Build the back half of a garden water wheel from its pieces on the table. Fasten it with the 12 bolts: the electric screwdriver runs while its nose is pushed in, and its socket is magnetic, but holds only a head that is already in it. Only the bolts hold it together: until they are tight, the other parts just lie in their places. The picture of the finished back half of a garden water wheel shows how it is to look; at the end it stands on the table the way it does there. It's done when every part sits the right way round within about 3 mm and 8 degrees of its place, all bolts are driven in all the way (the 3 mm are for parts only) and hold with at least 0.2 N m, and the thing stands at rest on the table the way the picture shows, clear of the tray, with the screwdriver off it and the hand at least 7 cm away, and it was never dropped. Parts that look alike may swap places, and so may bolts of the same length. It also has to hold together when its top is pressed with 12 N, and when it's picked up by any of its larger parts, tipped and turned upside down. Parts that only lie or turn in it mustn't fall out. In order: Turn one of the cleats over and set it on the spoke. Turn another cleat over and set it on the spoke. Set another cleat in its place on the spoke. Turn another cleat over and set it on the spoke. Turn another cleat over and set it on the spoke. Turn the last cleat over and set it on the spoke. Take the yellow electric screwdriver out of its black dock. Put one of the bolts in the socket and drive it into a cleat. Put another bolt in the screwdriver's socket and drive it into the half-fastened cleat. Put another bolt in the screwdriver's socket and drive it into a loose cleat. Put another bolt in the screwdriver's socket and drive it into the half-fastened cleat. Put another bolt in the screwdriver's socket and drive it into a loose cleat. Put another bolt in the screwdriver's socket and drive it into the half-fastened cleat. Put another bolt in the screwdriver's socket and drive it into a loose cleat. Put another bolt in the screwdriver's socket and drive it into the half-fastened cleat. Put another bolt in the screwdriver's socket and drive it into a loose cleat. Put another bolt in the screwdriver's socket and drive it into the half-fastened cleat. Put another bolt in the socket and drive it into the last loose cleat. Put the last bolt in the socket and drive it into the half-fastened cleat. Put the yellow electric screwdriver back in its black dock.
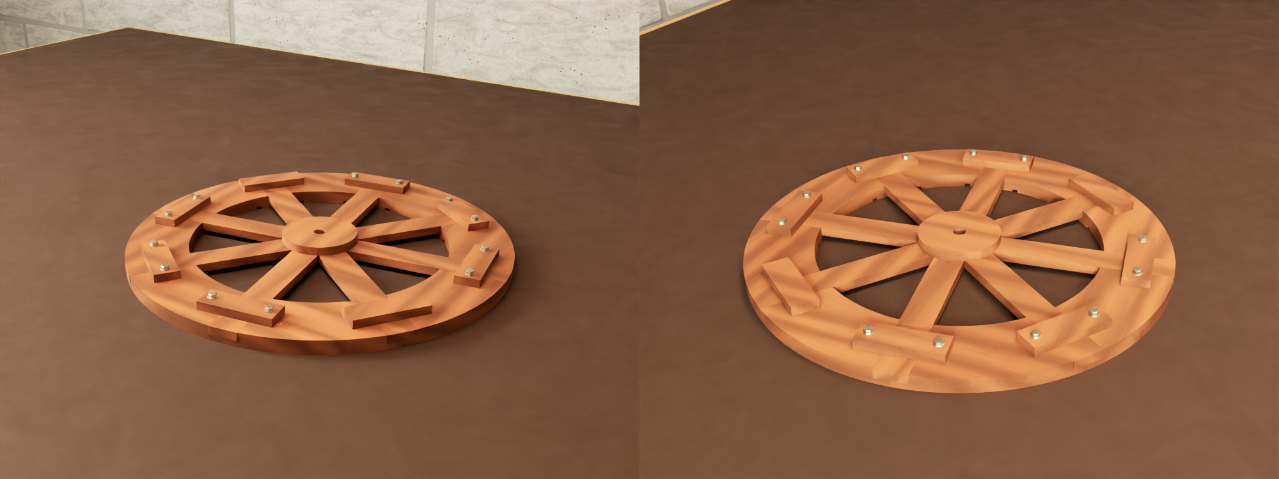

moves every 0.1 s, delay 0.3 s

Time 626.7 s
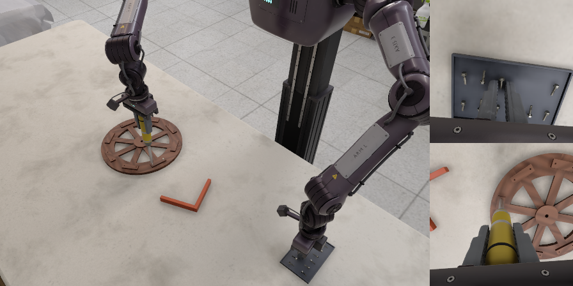C545 R442697470501600501422500563029e445603539 L563743384499600500563500577009e604612401

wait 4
L500500501500500500491
R501500501
R501502502
R501503502
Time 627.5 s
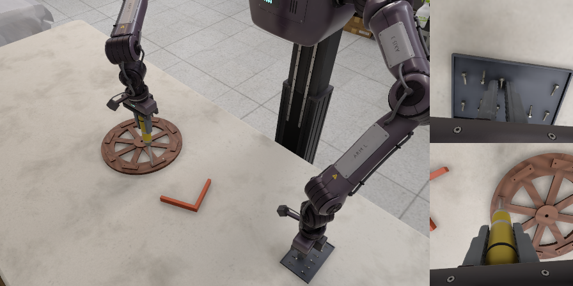C545 R442697470501600501422500563029e445603539 L563743384500600500563500578009e604612401

R500504501
R500504501
R501505501
R501505501
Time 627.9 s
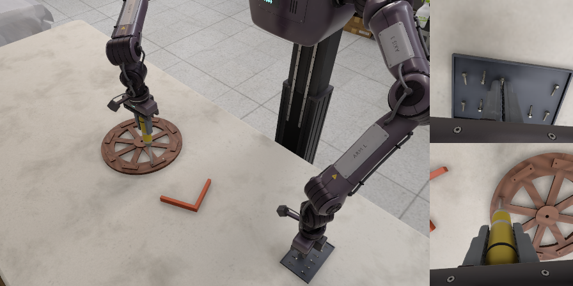C545 R442698470501600501422500563029e446604539 L562743384500600500563500578002e604612401

R500504501
hold
hold
hold
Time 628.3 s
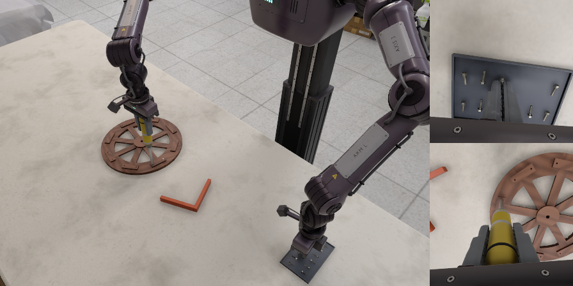C545 R442699470501600501422500563029e446604539 L562743384499600500563500578001e604612401

R501504501
L500498500
R500504501 L500496500
R500504501499499500500 L500491501
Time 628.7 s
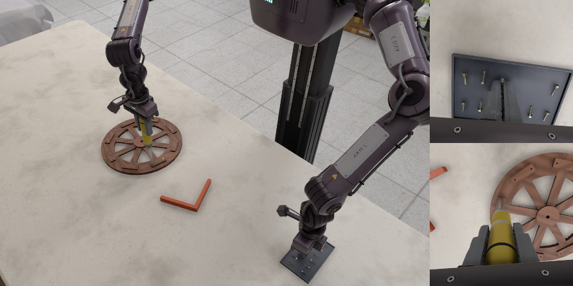C545 R442699470501600501422500563029e446604539 L562743384499600500563500578001e604612401

L500486502
L500487501
L500490500
R501504501 L499494500
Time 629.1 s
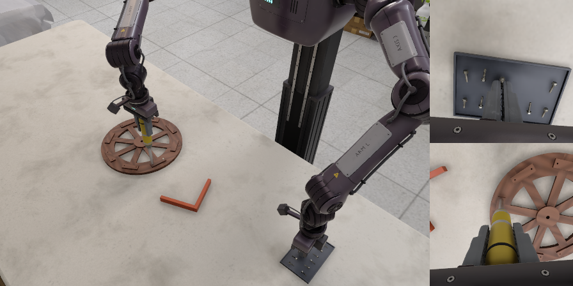C545 R442699470501600501422500562029e446604538 L562740384499600500563500577001e605611400

hold
hold
hold
hold
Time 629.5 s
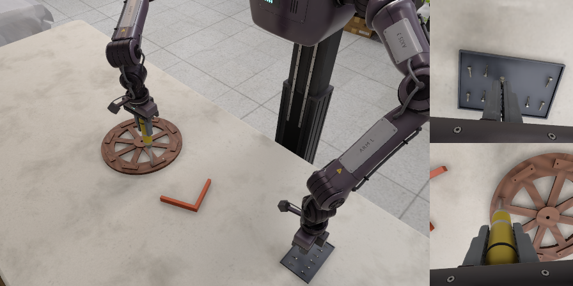C545 R442700470501600501422500562029e446605539 L562737383499600500563500577001e607608400

hold
hold
R501504501
hold
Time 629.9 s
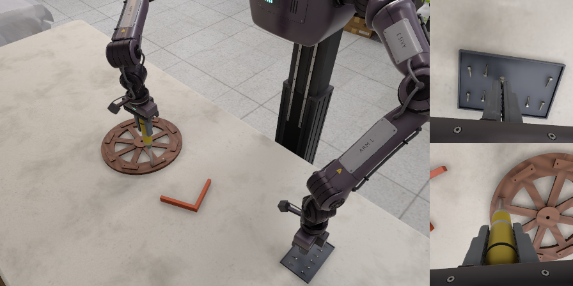C545 R442700470501600501422500562029e446605539 L562737383499600500563500578001e607608400

hold
hold
R500503501
hold
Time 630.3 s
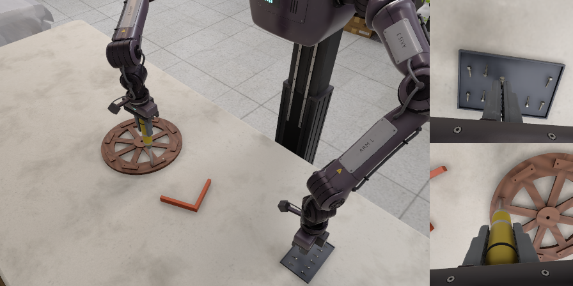C545 R442700470501600501422500562029e446605539 L562737384499600500563500578001e607608400

R500503502
hold
R501504501
hold
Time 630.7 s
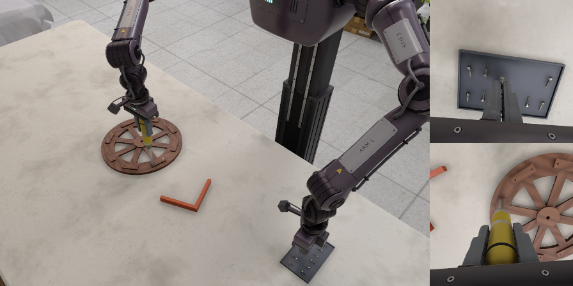C545 R442700470501600501422500562029e446605539 L563737383499600500563500578001e607608400

hold
L500499501
R501504501
hold
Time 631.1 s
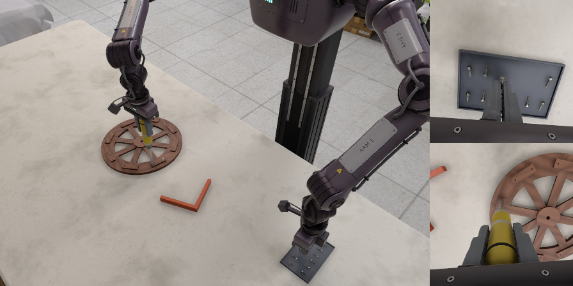C545 R442700470501600501422500562029e446605539 L563737383499600500563500578001e607608400

hold
hold
R501504501
hold
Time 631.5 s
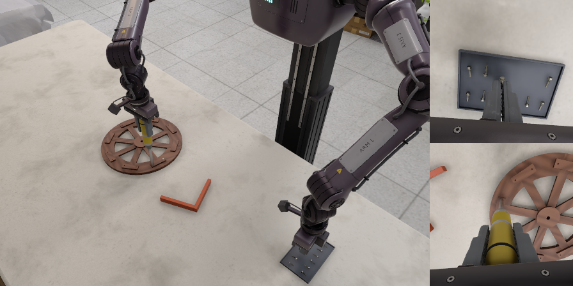C545 R442700470501600501422500562029e446605538 L562737384499600500563500578001e607608400

hold
hold
hold
hold
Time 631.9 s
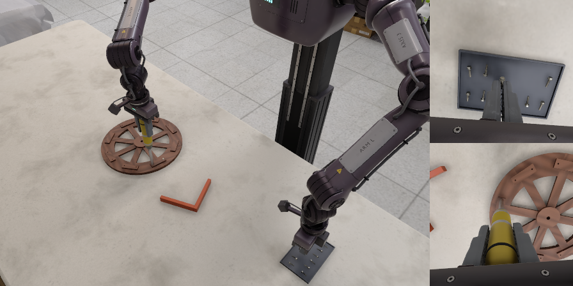C545 R442700470501600501422500562029e446605538 L563737384499600500563500578001e607608400

hold
hold
hold
R500504501
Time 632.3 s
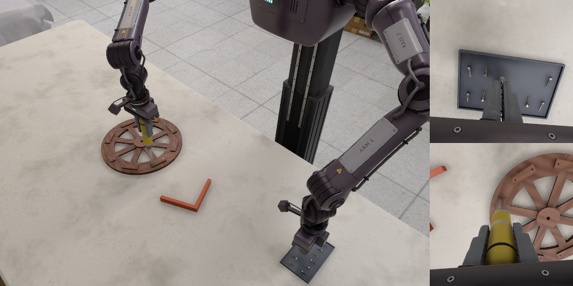C545 R442700470501600501421500561029e446605538 L562737384499600500563500578001e607608400

R500504500
hold
R500504500
hold
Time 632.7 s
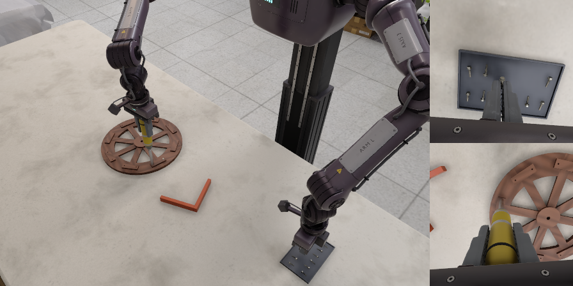C545 R442701470501600501422500562029e446605538 L563737384499600500563500578001e607608400

hold
R500504501
hold
hold
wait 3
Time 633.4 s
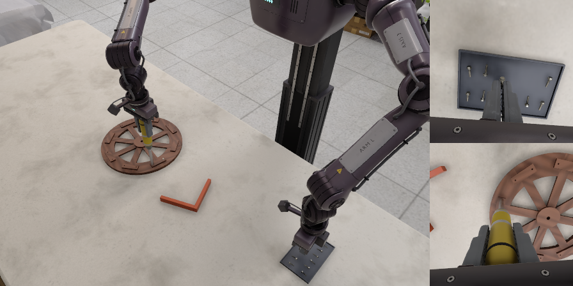C545 R442701470501600501422500562029e446605538 L563737384499600500563500578001e607608400

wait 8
R497502503497500499500 L497498504500501500500
R492498506495500496500 L492496508501501501500
R488497510492501492500 L482493516504501504500
R485501513490501490500 L472491526506502506500
R483502515489500489500 L465489533507503507500
R482503514489500489500 L461488537508504508500e487501499
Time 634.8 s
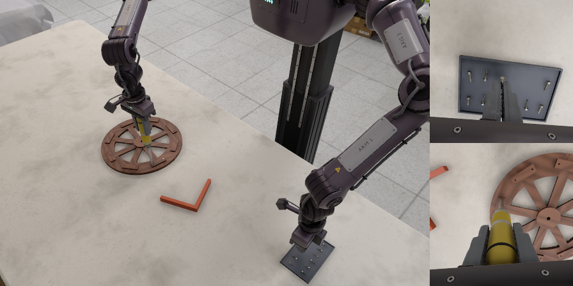C545 R439700472509600496422510562029e445605544 L558736387497600503564500577001e607608400

R483504513490500489500 L459487537509504508500
R485505512491500490500 L458487536510503509500
R489500510493501493500 L459488536509503509500
R494492507495501497500 L459490536509504509500
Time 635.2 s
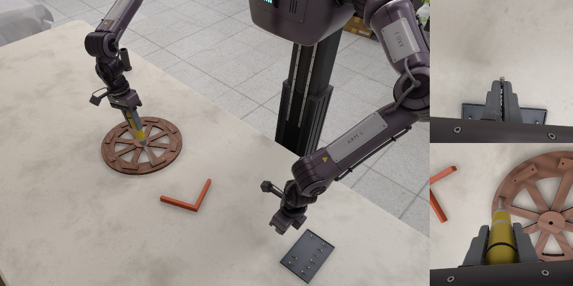C545 R432701478526595481426532559029e445605551 L544732400488598513568499574001e605608399

R500488504497500499500 L458492537509504510500e479509503
R507489503498500499500 L457492536508503510500
R513487502498501501500 L456493536508503510500
R519484503498501502500 L458495536508503510500
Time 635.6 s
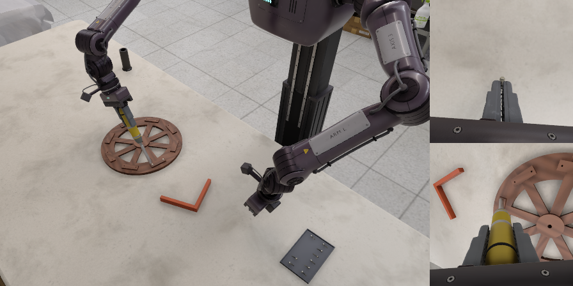C545 R428700481534590472430544555029e446606555 L522727418474592529572498569001e597612400

R525479503498501503500 L458496537509503510500
R530477502497501504500 L457497537508503510500
R532476501496501504500 L459499537508503510500e471517514
R532476501496500504500e504489521 L460500537508502510500
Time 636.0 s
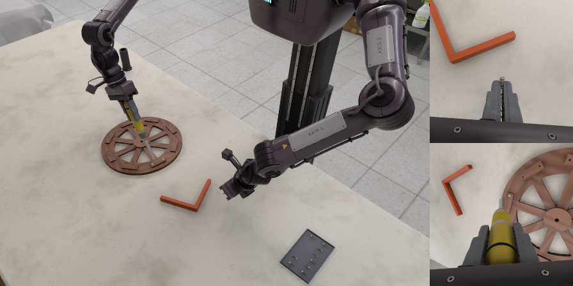C545 R435694482531590469429544555029e446603565 L503724433463583542576500565001e588618404

R531479500497500504500 L460502535508502510500
R529484500497501504500 L460504533508502511500
R524491501498501503500 L462504531507502511500
R517495499498500502500 L465503529506502509500
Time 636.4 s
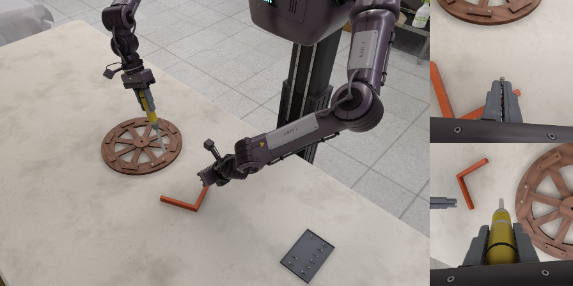C545 R448684482524590464426541554029e449599577 L484725450454571554578504562001e575626411

R511500498499500501500 L472502523505501507500
R507503497 L482500515503500505500
R505503497 L492499508501500503500
R505503497
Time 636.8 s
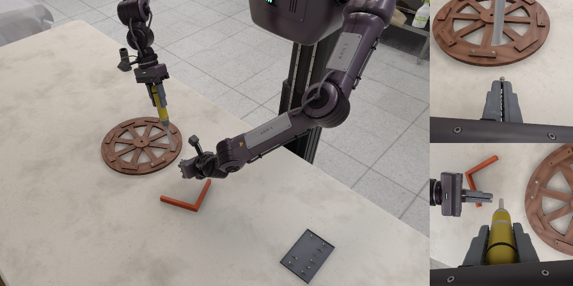C545 R456682482521590462426540554029e450598580 L468726462447558562579508561001e563633424

hold
R502500500
hold
hold
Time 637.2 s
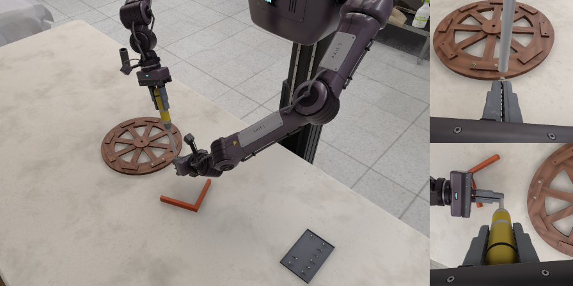C545 R457684481521590462426540554029e450599579 L465726464445556562579510561001e562634426

hold
hold
hold
hold
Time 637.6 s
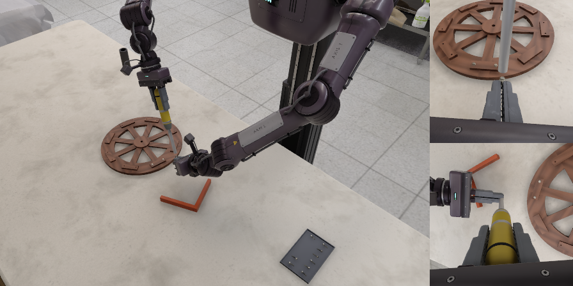C545 R457684481521590462426540554029e450599579 L465727464445556562579510561001e562634426

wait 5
R501499500
R501503500
R502506500
R502505500 L501498500
R502502499499496502500
R503500499497487506500
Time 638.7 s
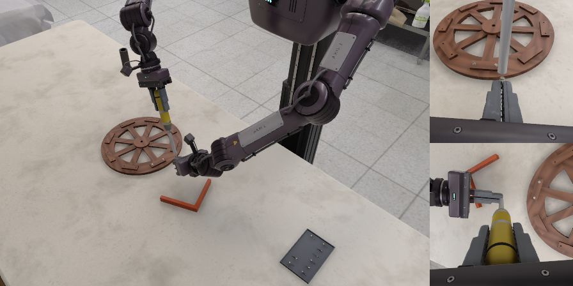C545 R457686481521590462426540554029e450600578 L465727464445556562579510561001e562634426

R503499499494477510500
R502499500492467514500
R502499500491460517500
R502500500491457519500
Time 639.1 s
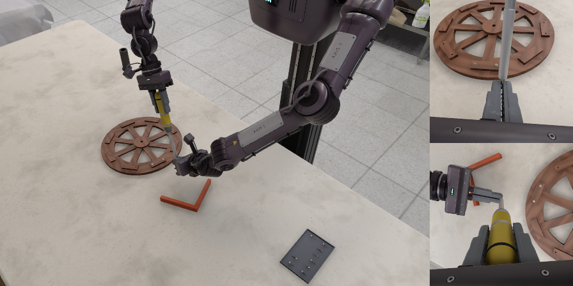C545 R457687481520590462414535536029e450600578 L465726464445556562579510561001e562634426

R502500500491459518500e497496495
R502499500492466515500
R502498500496481508500
R502498499503509496500
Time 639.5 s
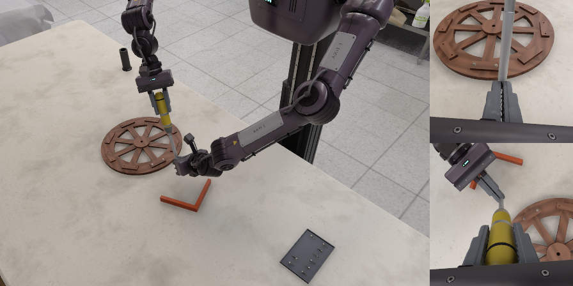C545 R457688481520590461404510474029e449599577 L465726464445556562579510561001e562634426

R502499499508533486500
R501500500509543481500
R501500501509545480500
R501499501510545480500
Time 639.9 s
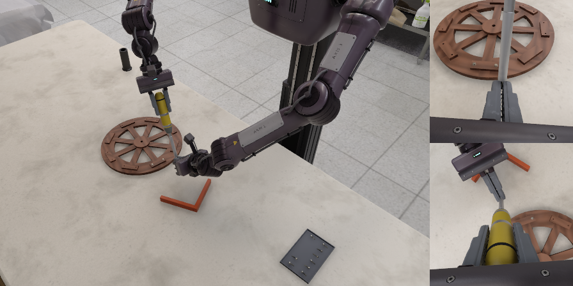C545 R457688480520590462403514482029e449599577 L465726464445556562579510561001e562634426

R501499500510543482500e499502497
R501499500508534485500
R501499500505523490500
R502500500502512495500
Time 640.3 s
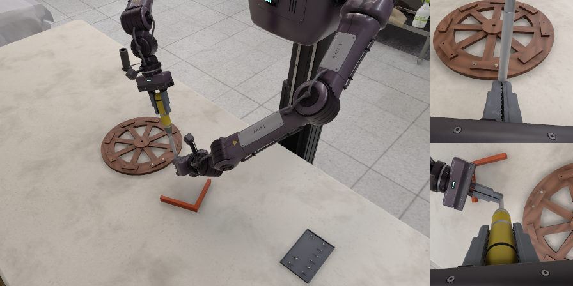C545 R457688480521590462421539548029e449601577 L465726464445556562579510561001e562634426

hold
hold
hold
hold
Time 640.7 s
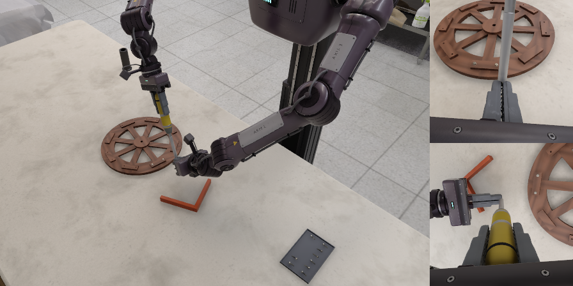C545 R457688480521590461438543566029e450601578 L465726464445556562579510561001e562634426

R502499499499495503500
R502498500497487506500
R502498500495477510500
R502498500493469513500
R502499500492465515500
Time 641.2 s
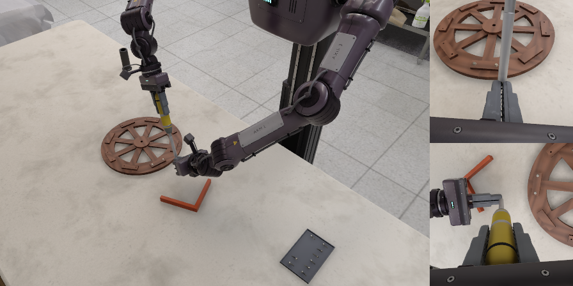C545 R457688480521590462433542561029e450601578 L465726464445556562579510561001e562634426

R503499500491463516500
R503498500493471513500
R502498500497487506500
hold
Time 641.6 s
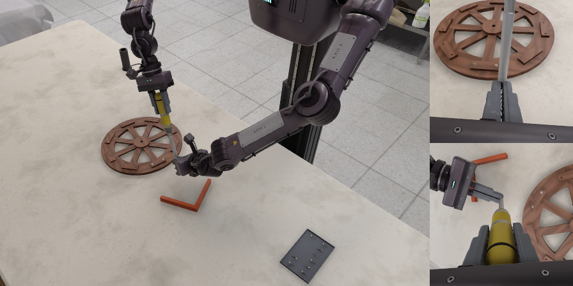C545 R457688480520590462406529518029e449600578 L465726464445556562579510561001e562634426

hold
hold
hold
hold
hold
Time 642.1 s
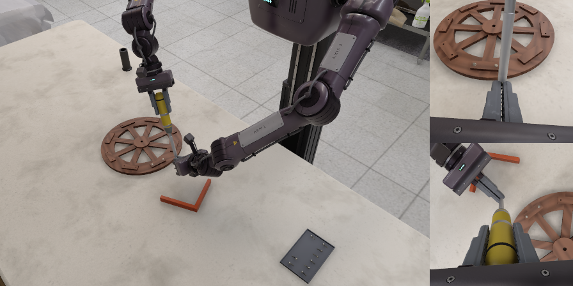C545 R457688480520590462402521500029e449600578 L465726464445556562579510561001e562634426

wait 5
R502499500500499500500
L502499500500500500514
L502499501500500500508
hold
hold
hold
hold
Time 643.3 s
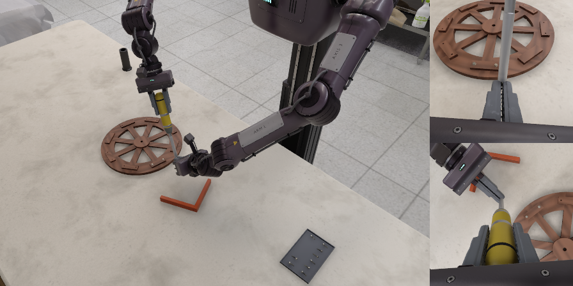C545 R457688480520590462402521499029e449600577 L465726464445556562579510561001e562634426

hold
R501496501 L503498498
R500494502 L505496496
R496492501502503500500 L511494489499500499500
R490490500504508500500e496495492 L519492482498500498500
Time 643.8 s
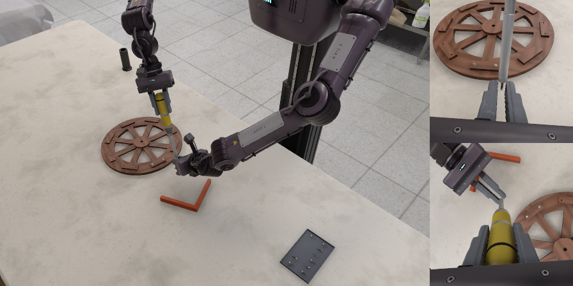C545 R457688481520590462402521499029e449600577 L466726464445556562579510561009e562634425

R481492495508513500500 L527492474496499495500
R474497490511518500500 L534493469494499493500e522481472
R471501487513521500500 L539494466492499491500
R470503487513523501500 L541495463492499490500
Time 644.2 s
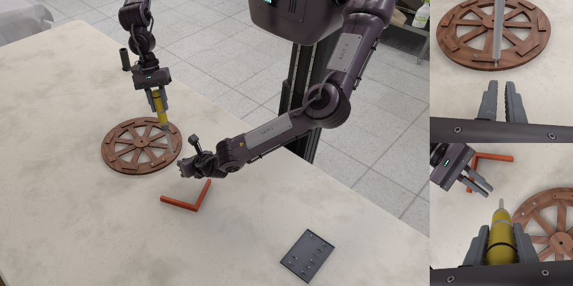C545 R452685480516593466403521511029e448599574 L473724457447561560579509561009e569631418

R470504487512524502500 L542497463491499490500
R469505488511523503500 L542499463491498490500
R472505490509520503500 L542500464491498490500
R480507493507516503500 L543501465491498490500e515481489
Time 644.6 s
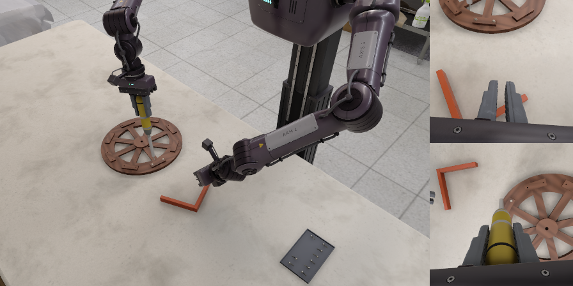C545 R438687474507598481413515547029e445601559 L490722441456575550578505562009e581621406

R488507496505510502500 L543503466491499490500
R496505498502504501500 L542505465490499490500
R500503501 L543507465490498490500
L544508464491498490500
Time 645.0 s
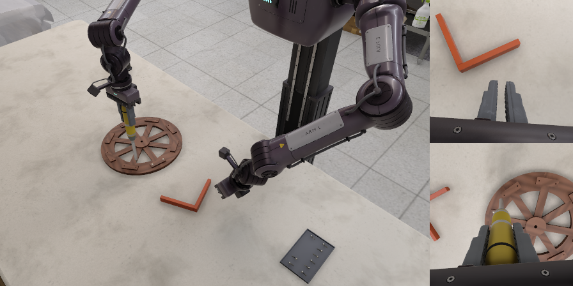C545 R429690470500600492427505568029e445602546 L508723425467587537577502564009e590613401

R501498501 L543507463491498490500
L542507461490498491500e507491496
L542509461490498491500
L541511462490497491500
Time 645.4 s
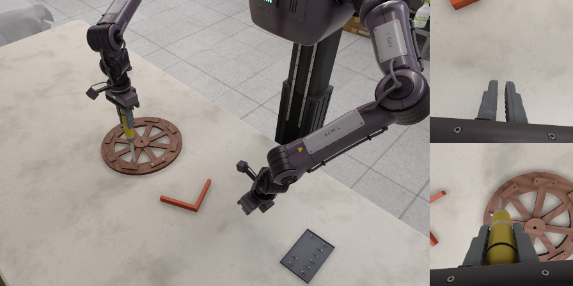C545 R428691471499600492427505568029e445603545 L527726408479595524575500566009e597609399

L540512465490497491500
L538513468491498492500
L530514475493499493500
L521514483495499495500
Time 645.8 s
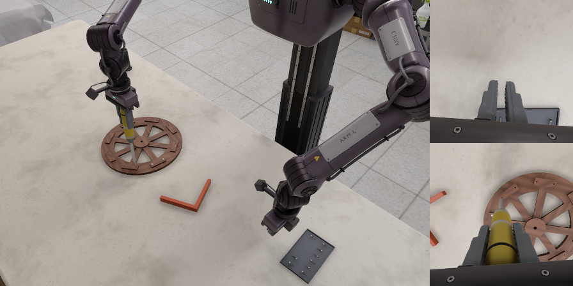C545 R428691470499600492427505568029e445603545 L545731392492599509573500569009e601607398

L510511490497499497500
L504507496498500499500
L501504501
hold
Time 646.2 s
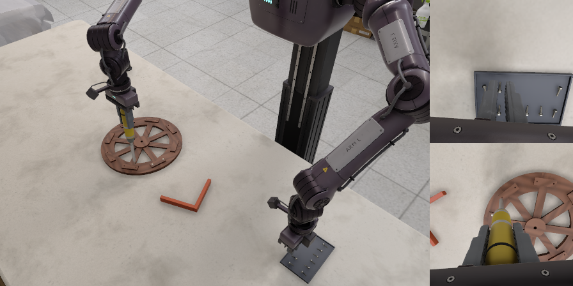C545 R428691470499600492427505568029e445603545 L555737383500600501571499570009e601609399

hold
hold
hold
hold
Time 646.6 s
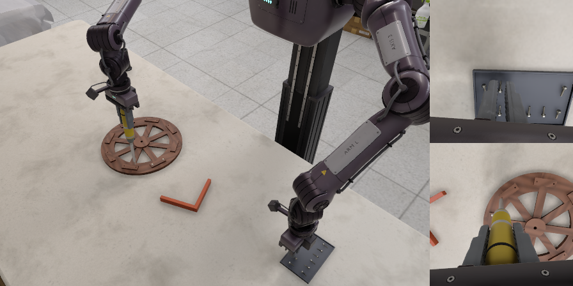C545 R428691470499600492427505568029e445603545 L555738383500600500572500570009e600610400

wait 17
R500500500 L500501501
R500504499501500500500 L500504501500499500500
R500507498502500500500 L500506501
R500506497502500500500 L500506501
R500504498 L501505501e492503501
R501502500501499500500 L502504501
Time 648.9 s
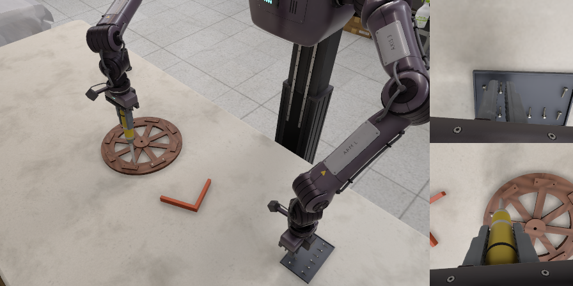C545 R428693470500600494427504568029e445604543 L555740383500600500571500570009e599611400

R501501500502500500500 L502503501
R500499499502500500500 L501502502
R500499498502500500500 L500501501
R501499498502500500500
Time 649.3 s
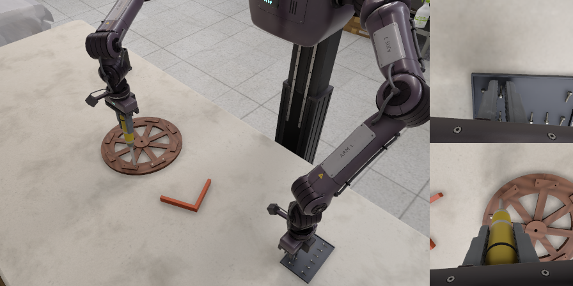C545 R428695468500600496427503568029e446605539 L555742383500600500571500570009e598612400

R501500498
R500501499501500500500
R501501499501500499500
hold
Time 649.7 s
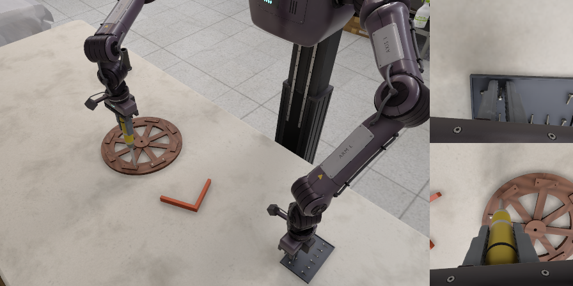C545 R428696467500600499427500568029e446605536 L555743383500600500571500570009e597613400

R501501501500500500500
hold
hold
hold
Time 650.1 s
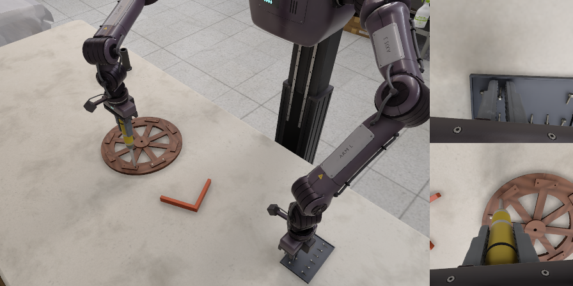C545 R427696466500600501427500568029e447605534 L555743383500600500571500570009e597613400

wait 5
R501499503499500500500
R502496506497500500500
R502495507497500500500
R501497506498500500500
